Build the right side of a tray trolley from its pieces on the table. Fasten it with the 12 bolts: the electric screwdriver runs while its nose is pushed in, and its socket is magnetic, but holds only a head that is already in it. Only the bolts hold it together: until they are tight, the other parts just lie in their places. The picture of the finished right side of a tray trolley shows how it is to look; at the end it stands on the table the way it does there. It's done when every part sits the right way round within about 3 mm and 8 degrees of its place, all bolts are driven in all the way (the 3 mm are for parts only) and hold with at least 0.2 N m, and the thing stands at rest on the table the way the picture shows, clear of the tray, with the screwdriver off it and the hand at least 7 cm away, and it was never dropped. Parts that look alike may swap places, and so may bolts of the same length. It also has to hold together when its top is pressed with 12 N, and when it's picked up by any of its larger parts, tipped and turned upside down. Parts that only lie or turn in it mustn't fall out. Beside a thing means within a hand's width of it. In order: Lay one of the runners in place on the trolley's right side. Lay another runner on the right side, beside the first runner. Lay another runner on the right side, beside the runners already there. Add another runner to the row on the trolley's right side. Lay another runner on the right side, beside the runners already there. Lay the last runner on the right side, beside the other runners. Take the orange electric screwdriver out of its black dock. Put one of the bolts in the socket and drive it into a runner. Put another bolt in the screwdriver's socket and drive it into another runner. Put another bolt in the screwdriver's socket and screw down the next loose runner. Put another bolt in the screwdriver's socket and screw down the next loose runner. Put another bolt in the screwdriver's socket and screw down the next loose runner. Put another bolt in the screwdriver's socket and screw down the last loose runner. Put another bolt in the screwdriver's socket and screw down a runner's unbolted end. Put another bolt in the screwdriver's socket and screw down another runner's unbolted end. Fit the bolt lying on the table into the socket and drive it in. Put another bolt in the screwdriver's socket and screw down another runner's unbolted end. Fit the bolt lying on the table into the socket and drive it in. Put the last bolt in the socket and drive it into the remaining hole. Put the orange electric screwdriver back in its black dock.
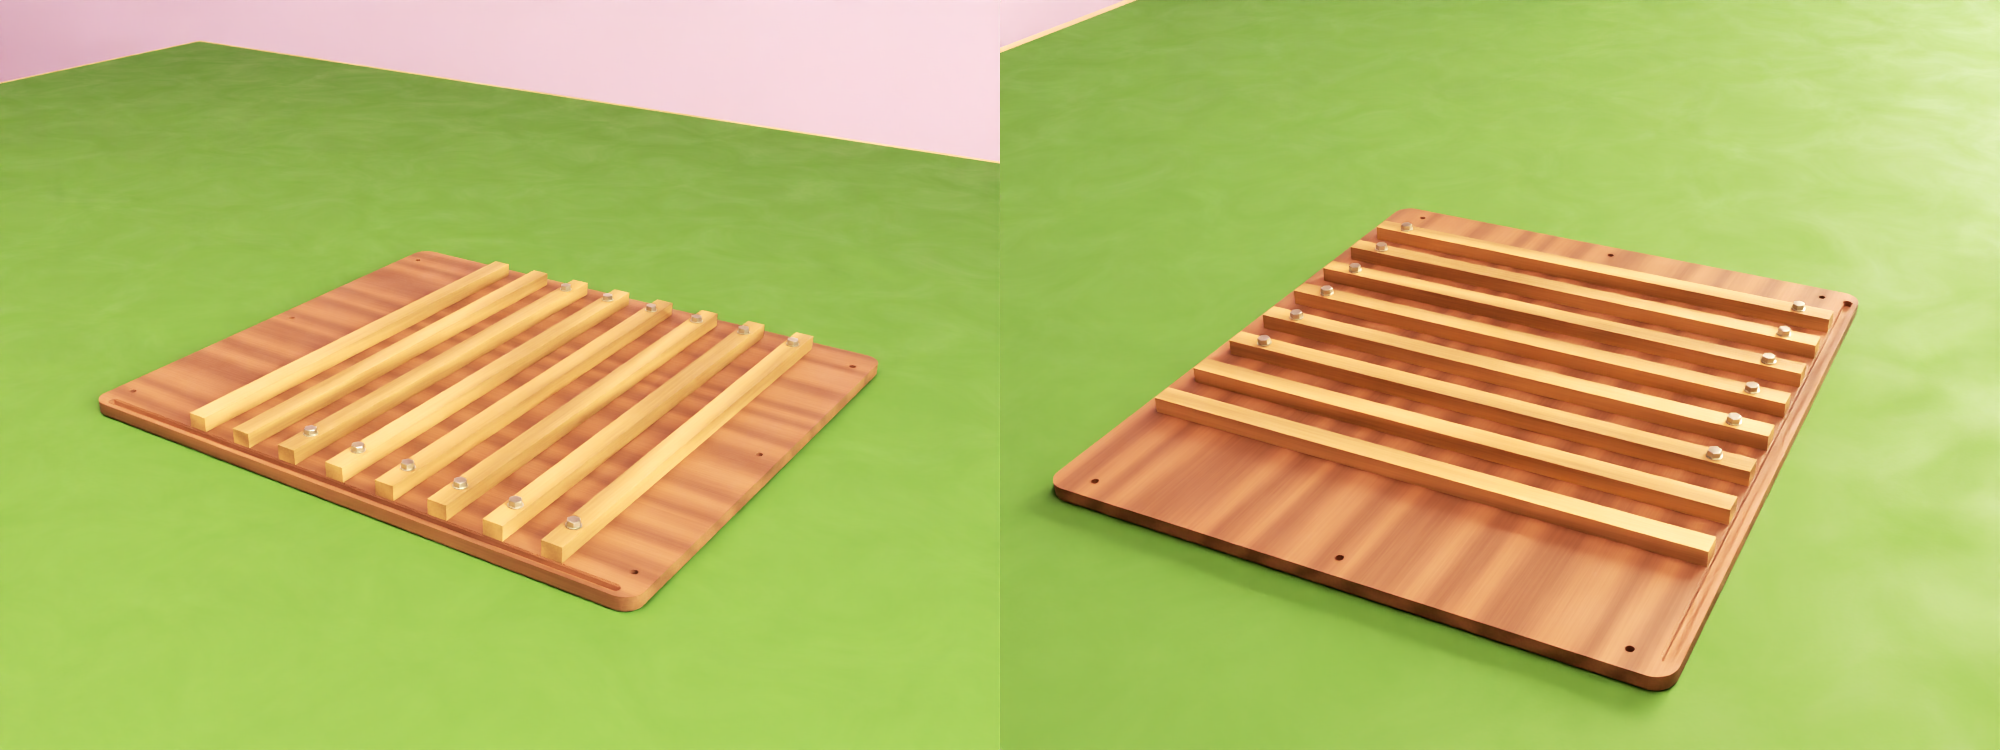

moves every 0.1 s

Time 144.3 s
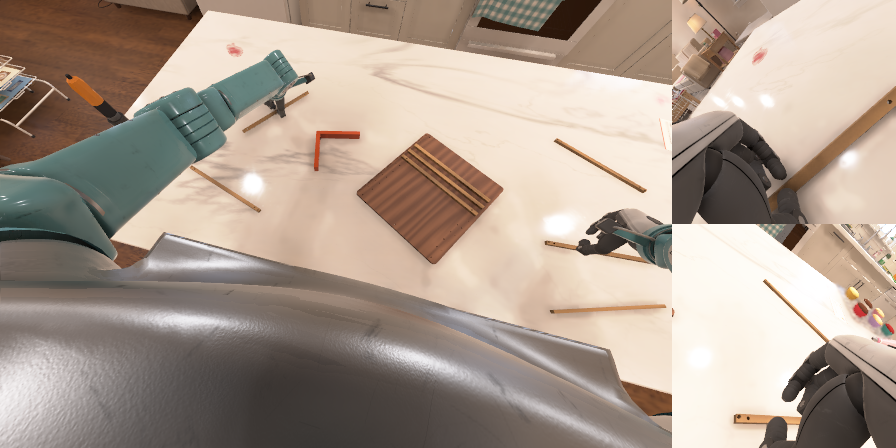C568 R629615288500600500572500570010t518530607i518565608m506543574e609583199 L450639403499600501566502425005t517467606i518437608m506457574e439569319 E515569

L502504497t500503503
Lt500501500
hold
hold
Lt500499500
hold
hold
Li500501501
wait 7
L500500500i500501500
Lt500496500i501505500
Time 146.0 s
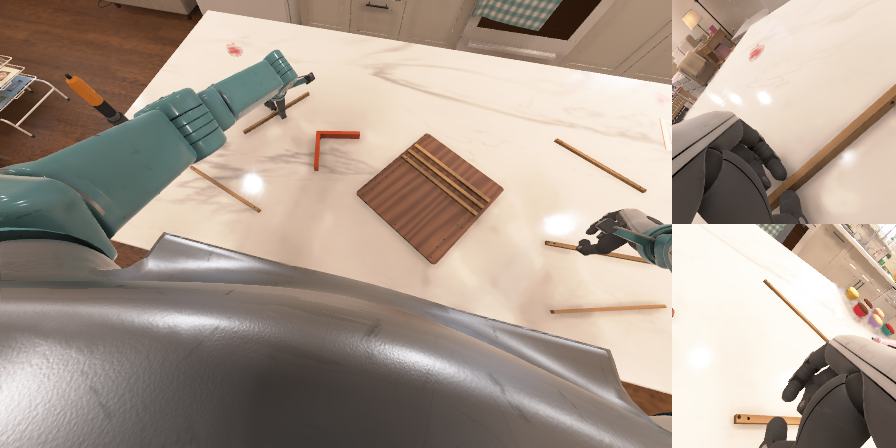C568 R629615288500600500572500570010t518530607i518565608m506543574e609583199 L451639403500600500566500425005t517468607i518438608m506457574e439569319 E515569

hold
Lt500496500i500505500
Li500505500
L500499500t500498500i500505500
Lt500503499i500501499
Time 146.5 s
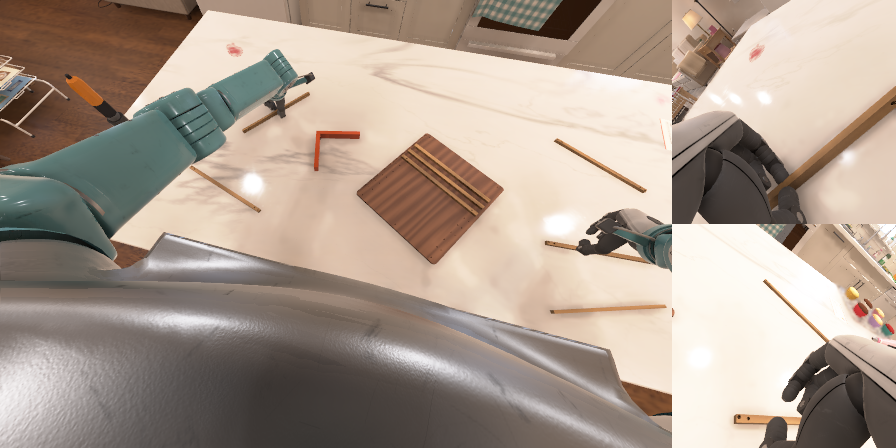C568 R629615288500600500572500570010t518530607i518565608m506543574e609583199 L451639403500600500566500425000t517464607i519445609m506457574e439569319 E515569

Lt500501498i500501498m500500498
Lm500500497
Lt500498499i500503499m500500497
Lm500500497
Li500502500m500500497
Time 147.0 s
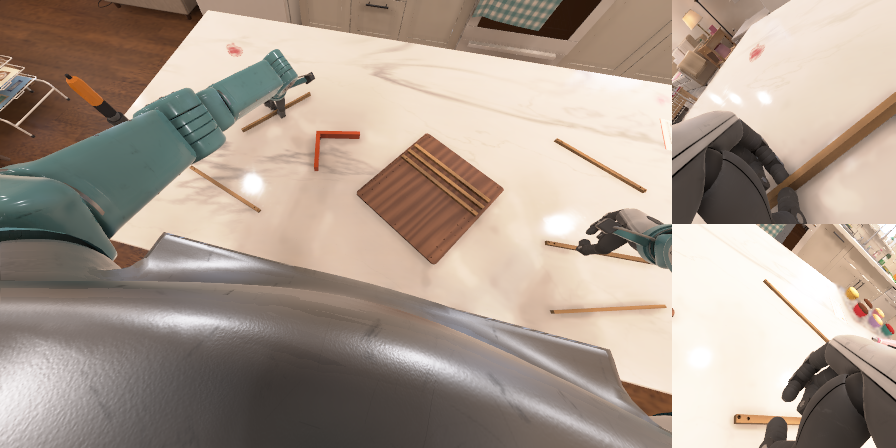C568 R629615288500600500572500570010t518530607i518565608m506543574e609583199 L451639403500600500566500425000t517465606i519446607m506457571e439569319 E515569

hold
Lt500498499
Li500502499
hold
hold
Lt501498500
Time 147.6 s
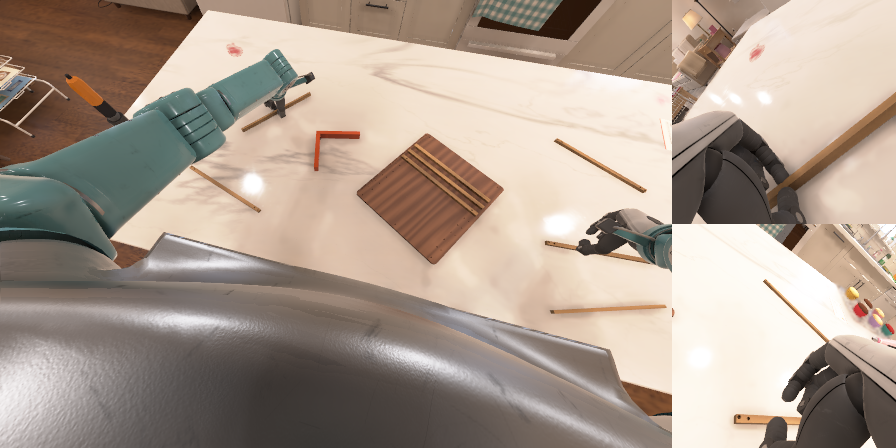C568 R629615288500600500572500570010t518530607i518565608m506543574e609583199 L451639403500600500566500425000t517465606i519446608m507456569e439569319 E515569

hold
hold
hold
Lt500498499
hold
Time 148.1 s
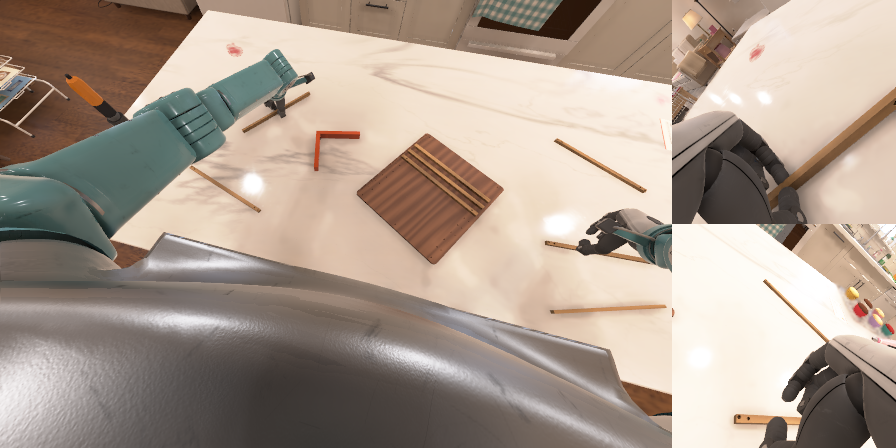C568 R629615288500600500572500570010t518530607i518565608m506543574e609583199 L451639403500600500566500425000t518465606i519446608m507456569e439569319 E515569

hold
hold
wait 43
L500498500
L500493499e492496502
L500489499500501500500
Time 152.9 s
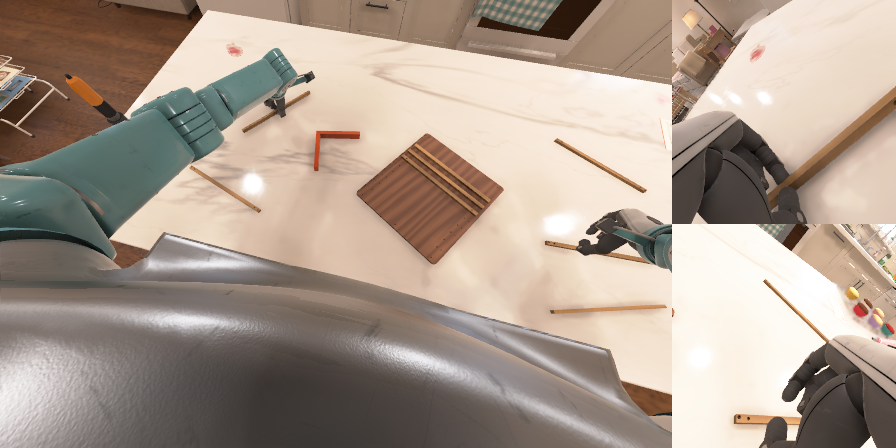C568 R629615288500600500572500570010t518530607i518565608m506543574e609583199 L451637402500600500566500425000t518465606i519446608m507456569e437569319 E515569

L500485495500504500500
L502482490500507500500
L502483481500512500500
L503485473500518500500
L504488464499524500500
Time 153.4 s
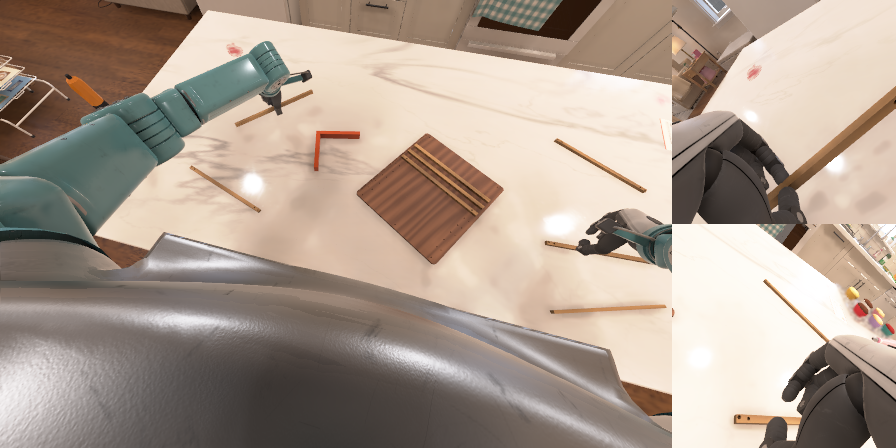C568 R629615288500600500572500570010t518530607i518565608m506543574e609583199 L452630396500600501555501416000t518465606i519446608m507457569e419569316 E515569

L505491458499528500500
L506493455499530500500e452492479
L506493455499530500500
L506493456499530499500
L506494455499530499500
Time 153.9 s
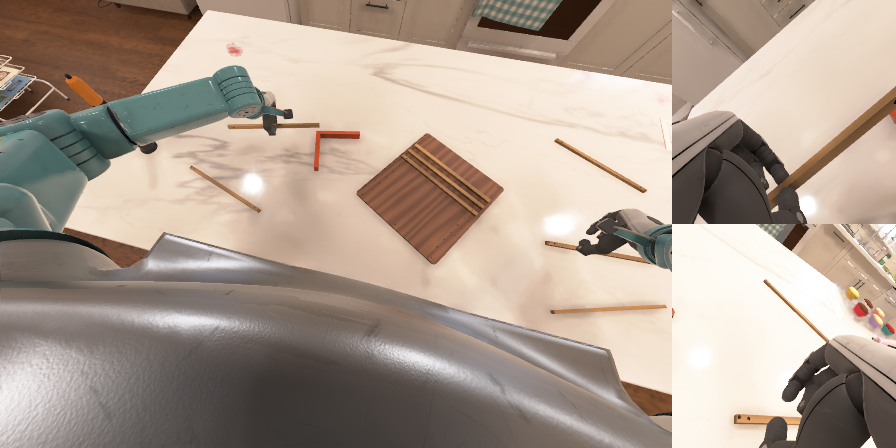C568 R629615288500600500572500570010t518530607i518565608m506543574e609583199 L455625374499600501505501400000t518465606i519446608m507457569e395565304 E515569

L506494455499530500500
L506494456499531500500
L506494456499531500500
L506493457499529499500
L506494462499526499500
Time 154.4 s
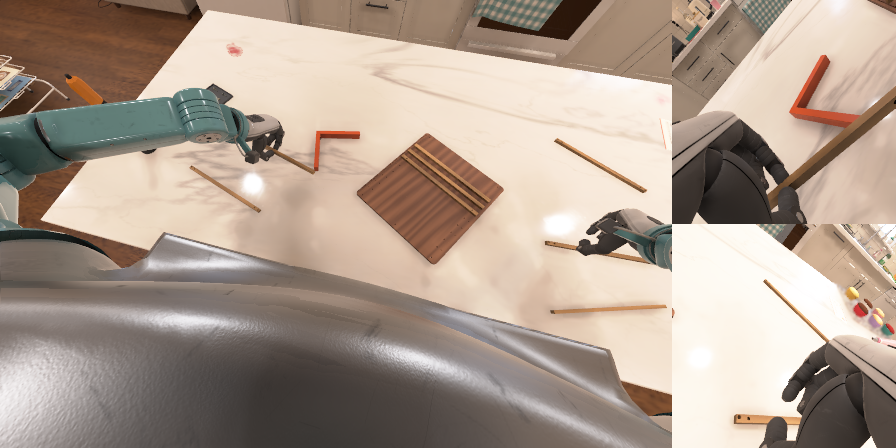C568 R629615288500600500572500570010t518530607i518565608m506543574e609583199 L458621347499600501447500415000t518465606i519446608m507457569e381557294 E515569

L505495469499522500500
L503497478499516500500
L502498486500511499500
L501499493
L500500497499502500500
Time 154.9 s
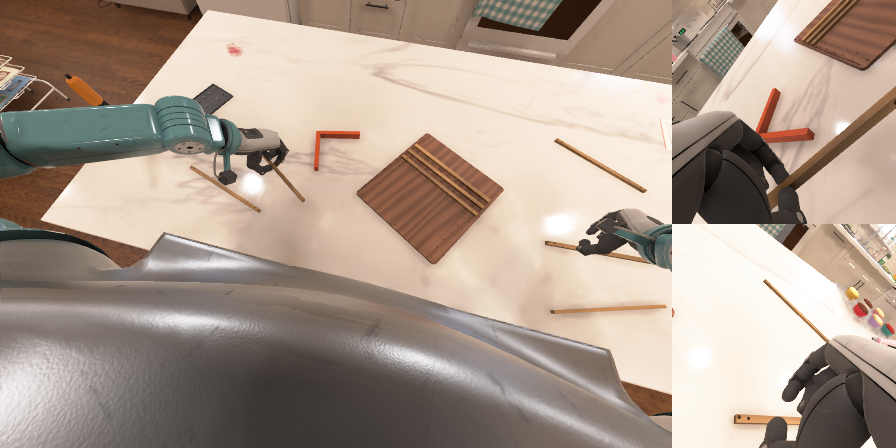C568 R629615288500600500572500570010t518530607i518565608m506543574e609583199 L460619337500600501427501432000t518465606i519446608m507457569e377552291 E515569

hold
L500500501
hold
hold
B500497500
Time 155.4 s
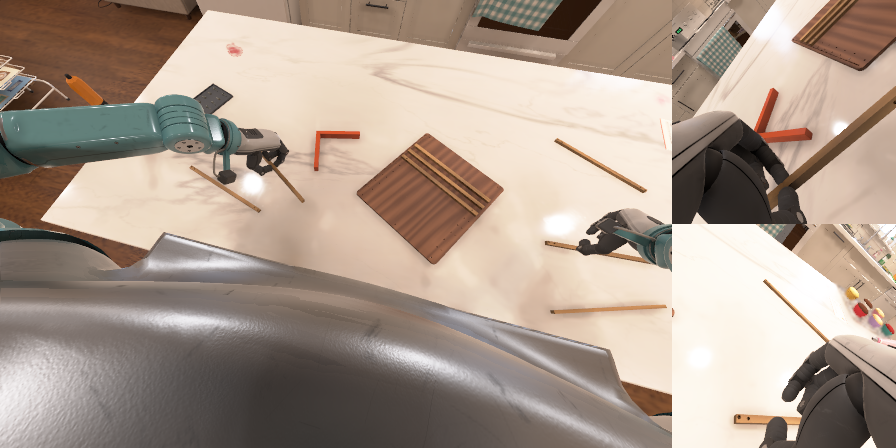C568 R629614288500600500572500570010t518530607i518565608m506543574e609583199 L460619336500600500426500432000t518465606i519446608m507457569e377552291 E515569

B500489500
B500479500
B501469500
B501460500
B501453500
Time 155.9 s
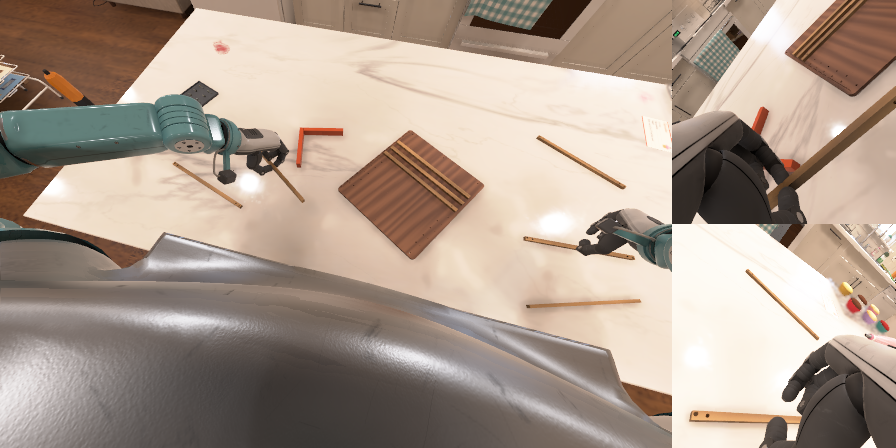C569 R630614284500600499572500570010t518530607i518565608m506543574e610582196 L460618333500600500426500433000t518465606i519446608m507457569e378551287 E515569

B501447500
B501441500
B501437500
B501434500
B501433501
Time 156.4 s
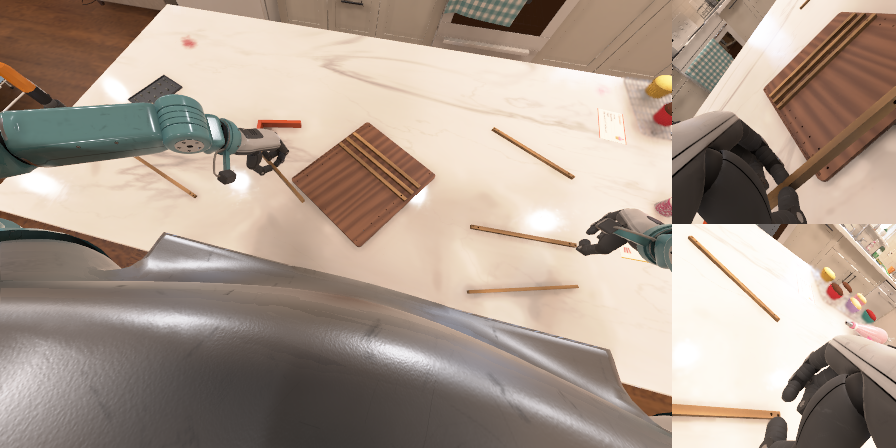C569 R629612284500600500573500569010t518530607i518565608m506543574e604580197 L460617335500600500425500433000t518465606i519446608m507457569e373550291 E515569

B501434501
B501436500
B501439500
B501444500
B500450500
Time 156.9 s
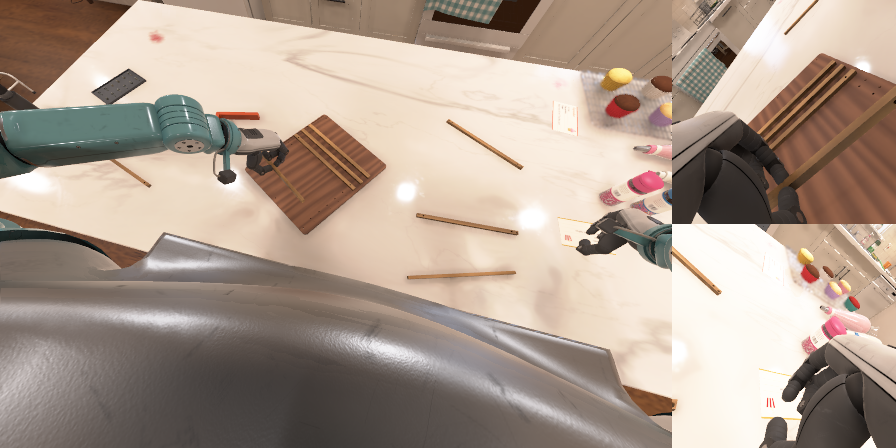C569 R639613281500600500572501569010t518530607i518565608m506543574e615581193 L469617331500600500426500433000t518465606i519446608m507457569e384551287 E515569

B500457500
B501465500
B501474500
B500484500
B500493500
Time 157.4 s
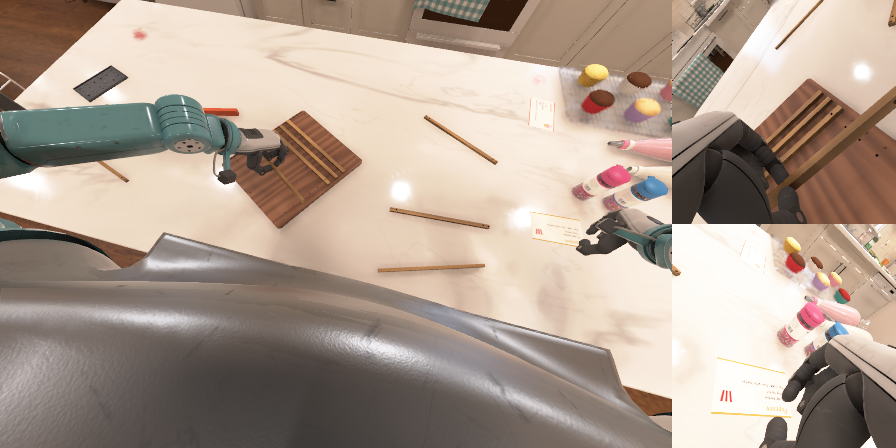C569 R632614286500600500571501570010t518530607i518565608m506543574e612582197 L462618333500600500427500432000t518465606i519446608m507457569e380552288 E515569

hold
hold
hold
hold
hold
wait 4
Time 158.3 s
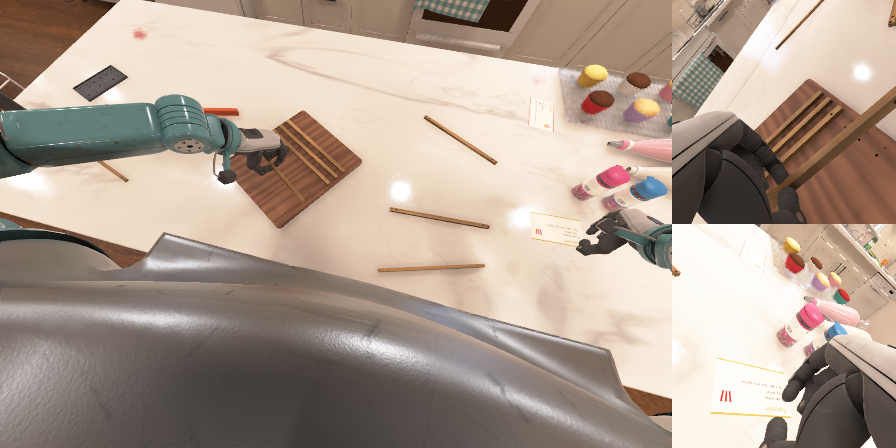C569 R633614286500600500571500570010t518530607i518565608m506543574e613582197 L462618333500600500427500432000t518465606i519446608m507457569e380552288 E515569

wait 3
Lt499498500
hold
hold
Lt500498499
hold
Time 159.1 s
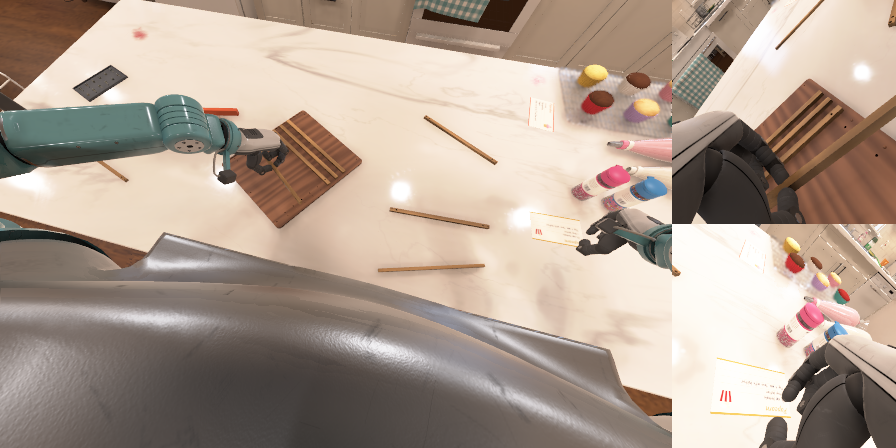C569 R633614286500600500571500570010t518530607i518565608m506543574e613582197 L462618333500600500427500432000t517465607i519446608m507457569e380552288 E515569

hold
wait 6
Lt501498499
hold
L501503504
L503508510501499499500
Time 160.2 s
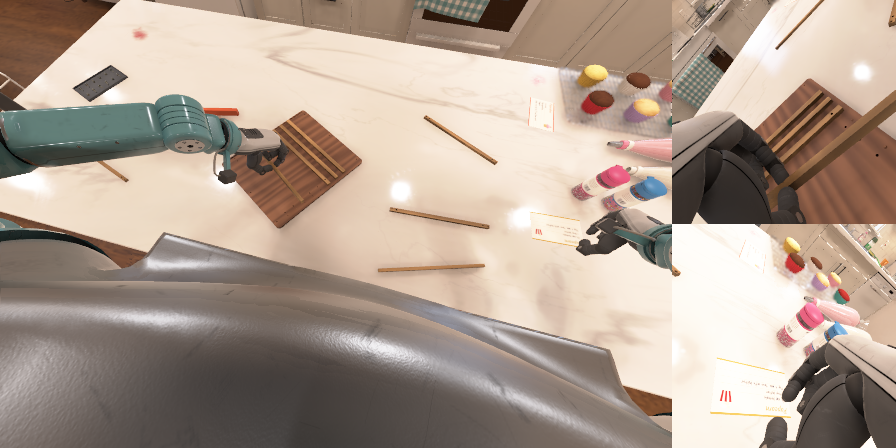C569 R633614286500600500571500570010t518530607i518565608m506543574e613582197 L462619334500600500427500432000t517465606i519446608m507457569e381552288 E515569

L507516519502499497500
L510524528504499496500
L510528528504498496500
L509528523503499497500
L505523514502499498500
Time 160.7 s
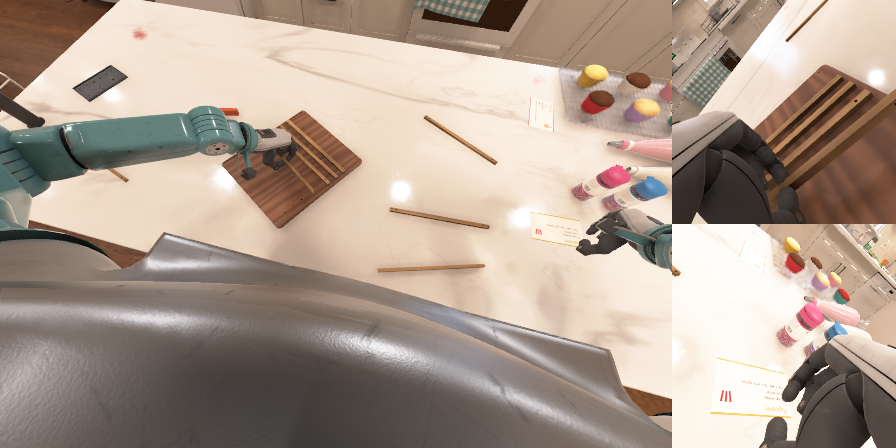C569 R633614286500600499571500570010t518530607i518565608m506543574e613582197 L467631346506600505428507431000t517464606i519446608m507457569e388561293 E515569

L502517505
L500511501
L500506500
hold
L500501500
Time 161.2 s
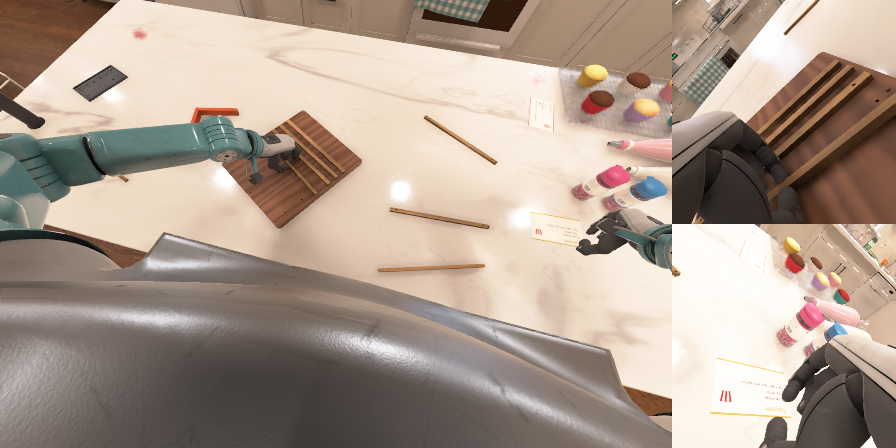C569 R633614286500600500571500570010t518530607i518565608m506543574e613582197 L468636348506600506429509430000t517464606i519446608m507457569e390565293 E515569

hold
L500500500
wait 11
Lt500499500
hold
hold
